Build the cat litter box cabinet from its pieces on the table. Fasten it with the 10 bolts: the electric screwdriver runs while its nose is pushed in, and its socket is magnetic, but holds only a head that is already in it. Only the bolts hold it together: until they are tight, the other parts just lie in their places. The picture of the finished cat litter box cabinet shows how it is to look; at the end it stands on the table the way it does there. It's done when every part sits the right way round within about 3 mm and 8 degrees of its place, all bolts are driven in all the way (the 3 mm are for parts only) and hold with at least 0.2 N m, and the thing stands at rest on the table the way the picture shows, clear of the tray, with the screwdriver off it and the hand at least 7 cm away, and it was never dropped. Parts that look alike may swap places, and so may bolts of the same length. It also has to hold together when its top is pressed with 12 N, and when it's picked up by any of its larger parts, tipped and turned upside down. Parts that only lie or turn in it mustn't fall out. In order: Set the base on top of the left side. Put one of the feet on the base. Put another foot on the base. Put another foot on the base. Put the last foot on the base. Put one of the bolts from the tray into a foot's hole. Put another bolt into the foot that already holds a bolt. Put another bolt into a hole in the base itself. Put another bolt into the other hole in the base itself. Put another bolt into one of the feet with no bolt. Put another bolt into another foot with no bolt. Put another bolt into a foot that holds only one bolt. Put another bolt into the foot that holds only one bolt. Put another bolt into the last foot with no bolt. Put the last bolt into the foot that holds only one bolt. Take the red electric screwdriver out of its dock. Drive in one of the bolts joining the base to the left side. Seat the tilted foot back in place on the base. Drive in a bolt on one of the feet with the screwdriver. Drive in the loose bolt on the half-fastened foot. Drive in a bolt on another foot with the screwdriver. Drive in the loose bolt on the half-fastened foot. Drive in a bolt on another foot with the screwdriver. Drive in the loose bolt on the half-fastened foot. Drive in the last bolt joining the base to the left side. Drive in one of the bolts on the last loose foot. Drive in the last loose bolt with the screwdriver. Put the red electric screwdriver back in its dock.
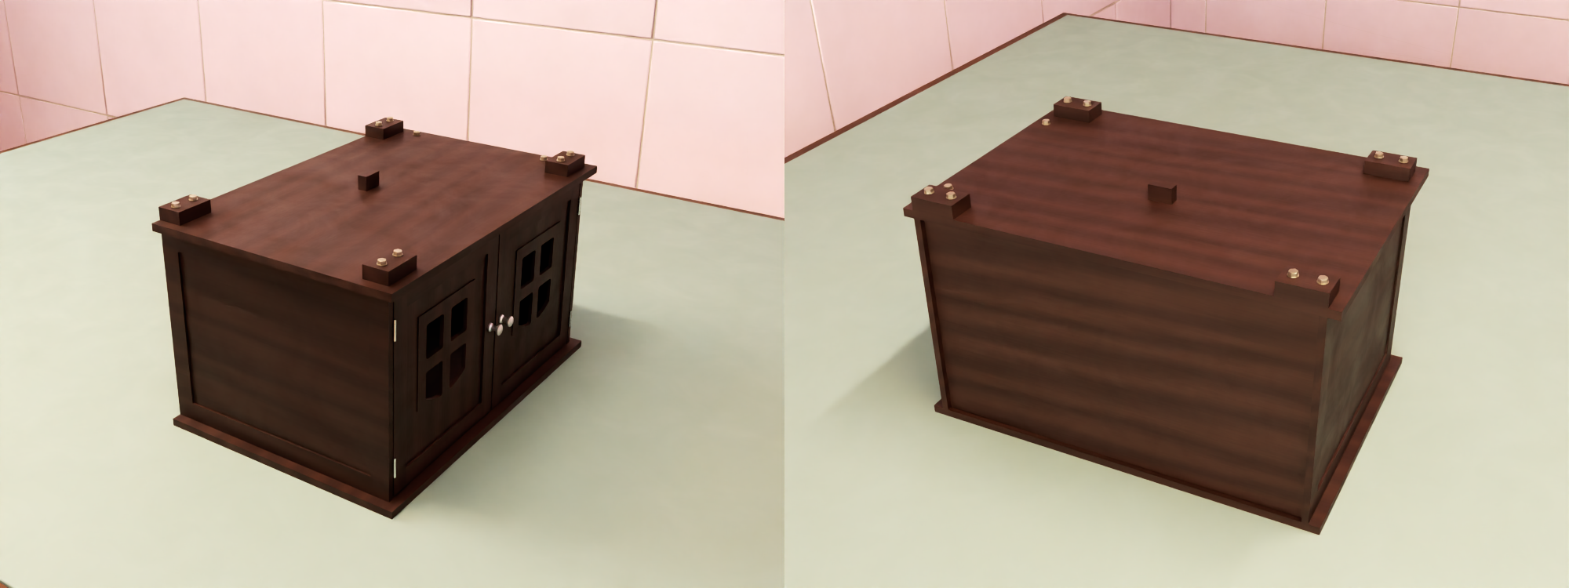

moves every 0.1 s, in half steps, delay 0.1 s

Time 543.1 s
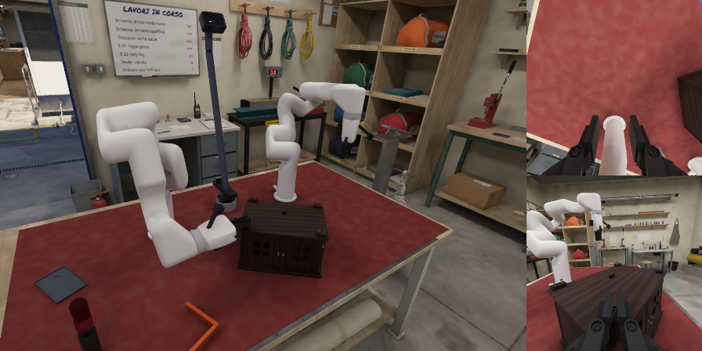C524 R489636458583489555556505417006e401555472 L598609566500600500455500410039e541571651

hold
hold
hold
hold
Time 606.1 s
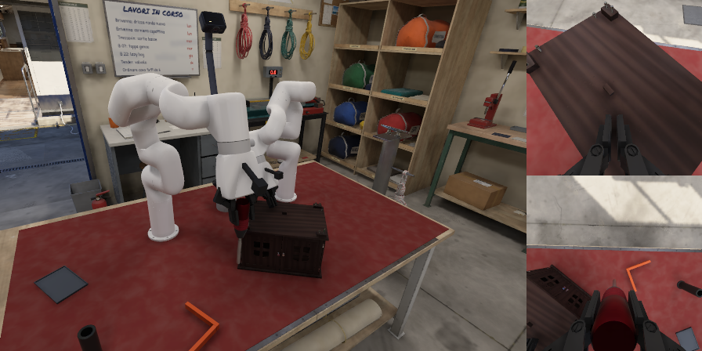C524 R493596406515597480420499440036e403550486 L513639493540581457427500431007e535547604

R582502571501480498500
R580500575501480498500
R579500576501480498500
R573500575499482497500
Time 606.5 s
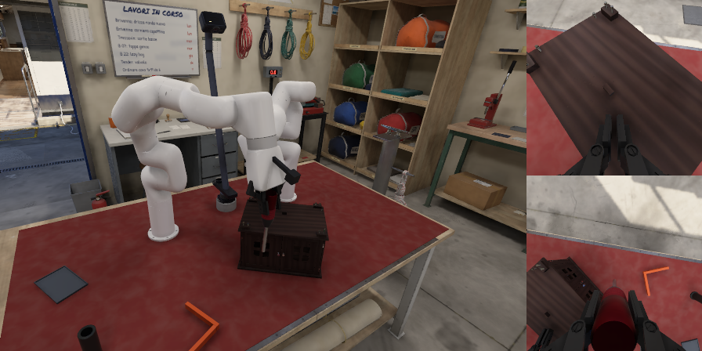C524 R510596421518597483430501429036e407551482 L513639493540581457427500431007e535547604

R574500580499480497500e523510479
R571494581498480499500
R566496577498480499500
R568496586499480497500
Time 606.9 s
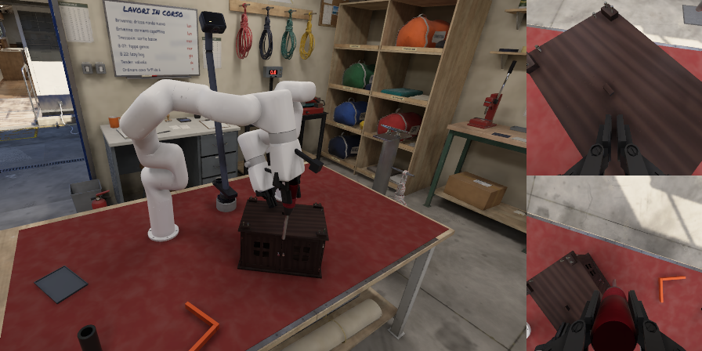C524 R525596437521597486440501420036e413554478 L513639493540581457427500431007e535547604

R568496586499480497500
R563502585499480497500
R560504587499480497500
R560502595498480496500e541516496
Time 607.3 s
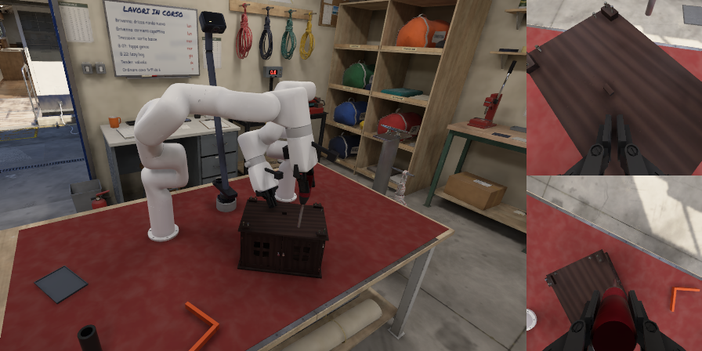C524 R538597454524596488452501412036e420556477 L513639493540581457427500431007e535547604

R559500596498480496500
R554500593497480498500
R552498595498480496500
R549498590498482496500
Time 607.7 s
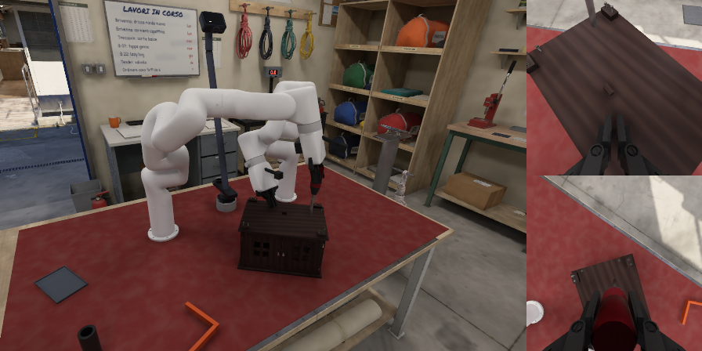C524 R550597474527596491465501406036e430560478 L513639493540581457427500431007e535547604

R544502582499482497500
R536506569499486497500
R527510554499490497500
R517508533499494497500
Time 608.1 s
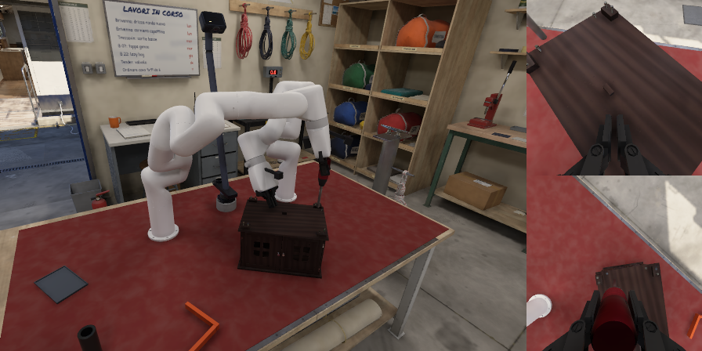C524 R559598490530595493476501403036e437563481 L513639493540581457427500431007e535547604

R507510514498496499500
R502506504
R499502502
hold
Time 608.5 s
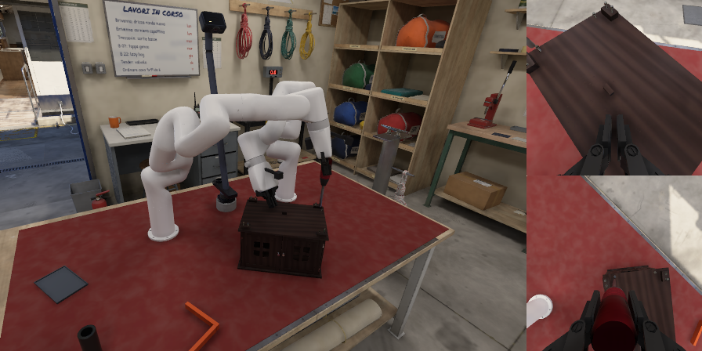C524 R560600493531595493479500402036e438563481 L513639493540581457427500431007e535547604

hold
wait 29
R503500499
R507502497
R509504497
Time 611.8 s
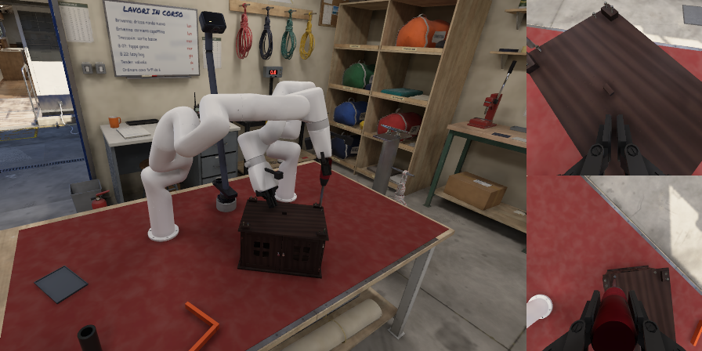C524 R560600493531595493479500402036e438563481 L513639493540581457427500431007e535547604

R509502497
R507500500
R507502500
hold
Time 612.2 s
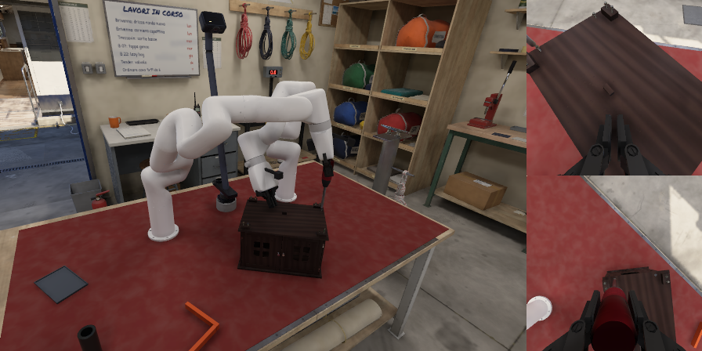C524 R562601493531595493479500402036e440565481 L513639493540581457427500431007e535547604

R501504498
hold
R500502500
R500502500
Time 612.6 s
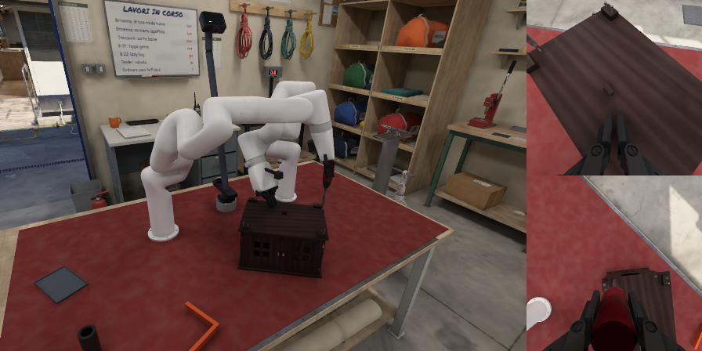C524 R563602492531595493479500402036e440565481 L513639493540581457427500431007e535547604

R500504500
hold
R500502500
R500502500
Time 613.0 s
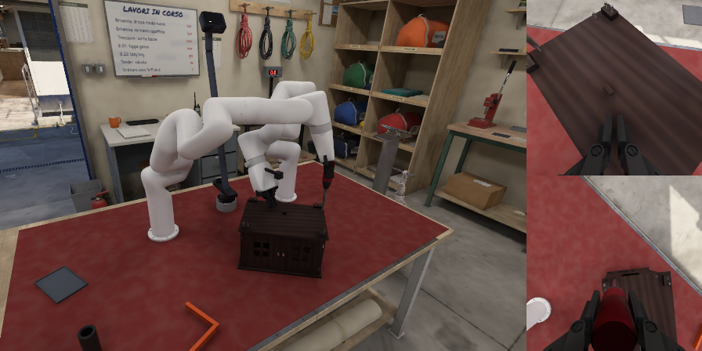C524 R563603492531595493479500402036e440565481 L513639493540581457427500431007e535547604

R500502500
R500498500
hold
hold
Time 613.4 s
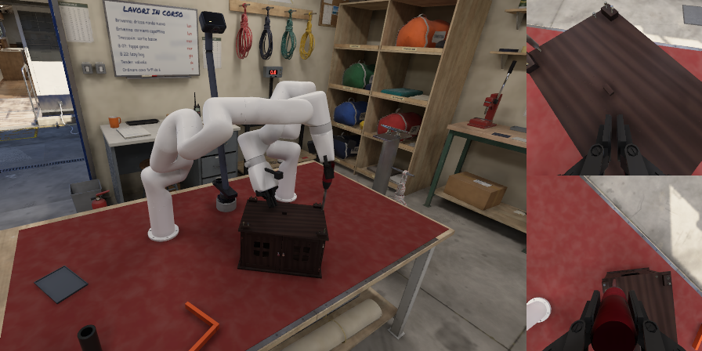C524 R563603492531595493479500402036e440565481 L513639493540581457427500431007e535547604

hold
hold
hold
hold
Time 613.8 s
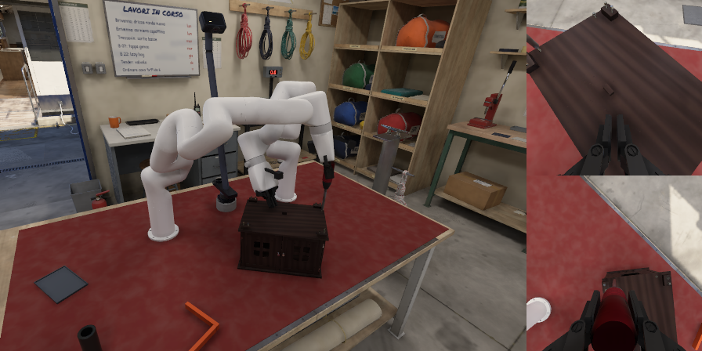C524 R563603492531595493479500402036e440565481 L513639493540581457427500431007e535547604

hold
hold
hold
hold
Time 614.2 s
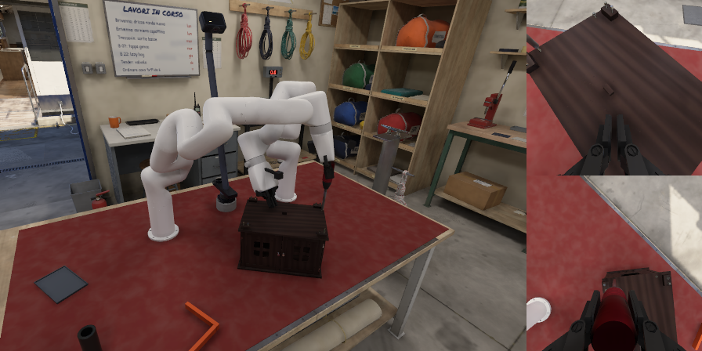C524 R563603492531595493479500402036e440565481 L513639493540581457427500431007e535547604

hold
hold
hold
hold
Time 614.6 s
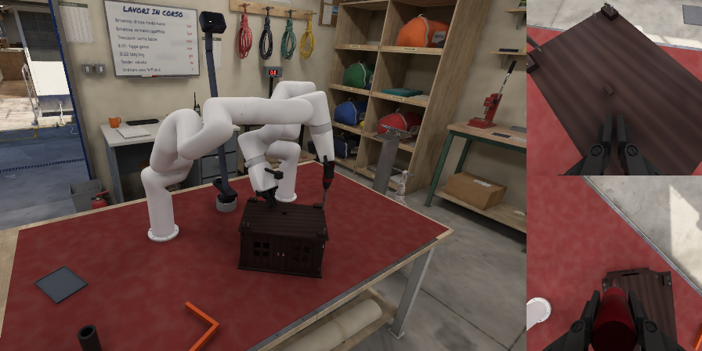C524 R563603492531595493479500402036e440565481 L513639493540581457427500431007e535547604

hold
hold
hold
hold
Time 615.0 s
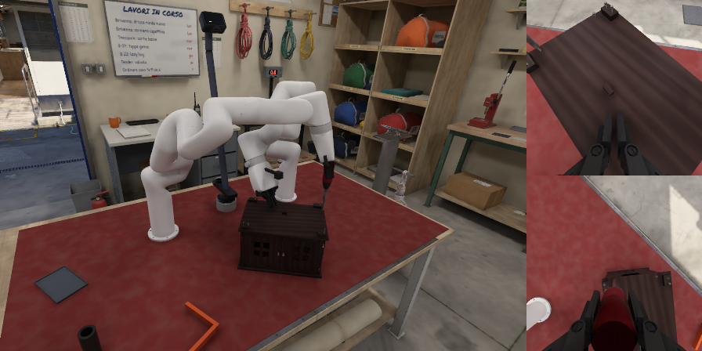C524 R563603492531595493479500402036e440565481 L513639493540581457427500431007e535547604

hold
hold
hold
hold
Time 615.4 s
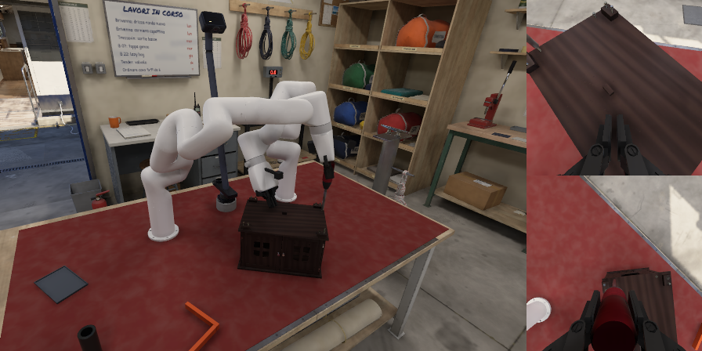C524 R563603492531595493479500402036e440565481 L513639493540581457427500431007e535547604

hold
R497498498
R495498497
hold
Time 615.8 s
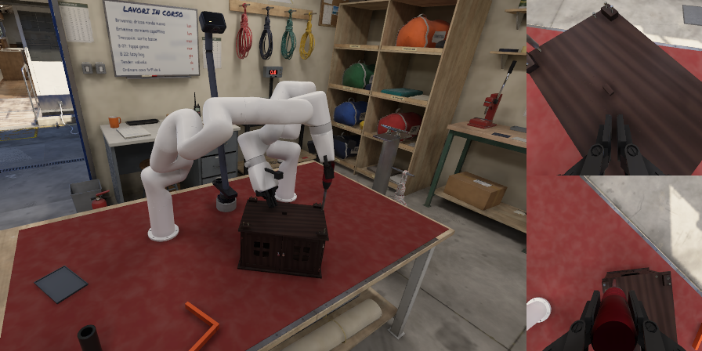C524 R562603492531595493479500402036e440564481 L513639493540581457427500431007e535547604

hold
R502498501
R503498502
R502498504
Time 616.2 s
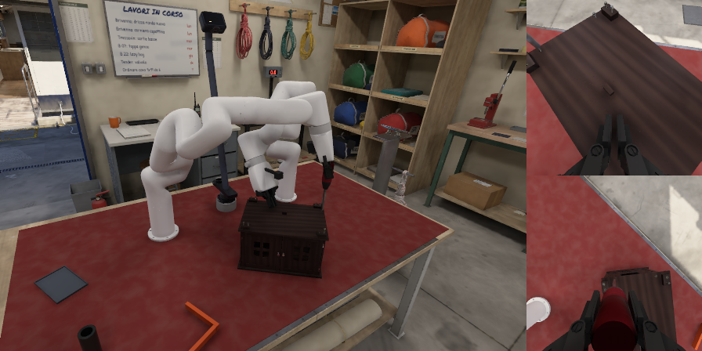C524 R562603492531595493479500402036e440565481 L513639493540581457427500431007e535547604

R501498503
hold
R498498499
R497498501
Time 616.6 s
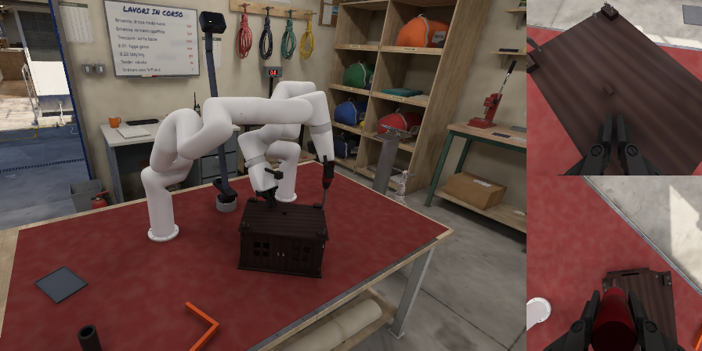C524 R563603492531595493479500402036e440565481 L513639493540581457427500431007e535547604

R495498504
hold
hold
hold
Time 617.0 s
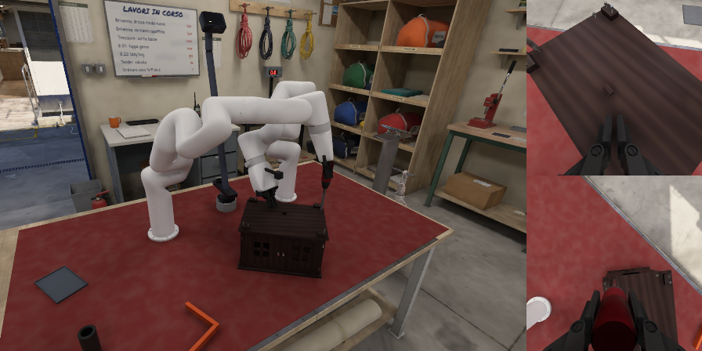C524 R562603493531595493479500402036e439564481 L513639493540581457427500431007e535547604

hold
R499498502
hold
hold
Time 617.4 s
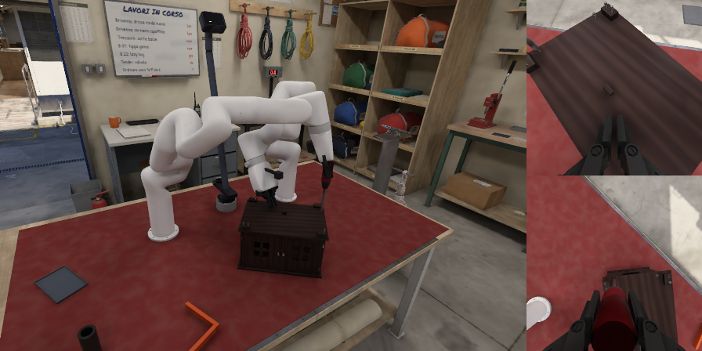C524 R562603493531595493479500402036e439564481 L513639493540581457427500431007e535547604

hold
hold
hold
hold
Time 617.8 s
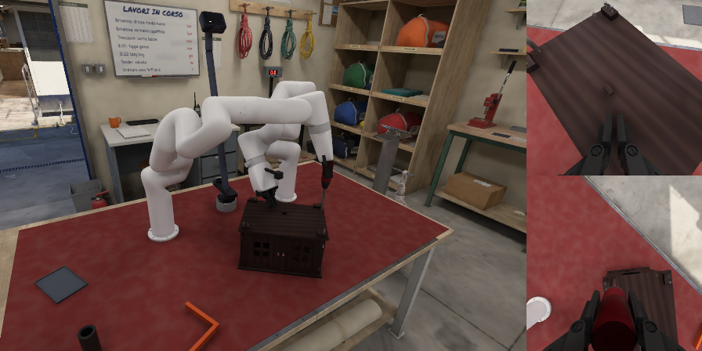C524 R562603493531595493479500402036e439564481 L513639493540581457427500431007e535547604

hold
hold
hold
hold
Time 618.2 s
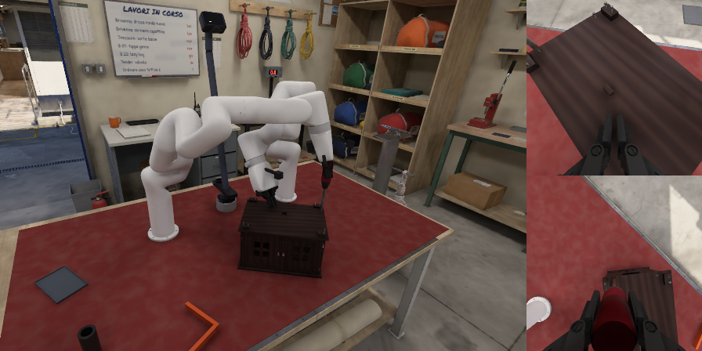C524 R562603493531595493479500402036e439564481 L513639493540581457427500431007e535547604

hold
hold
hold
hold
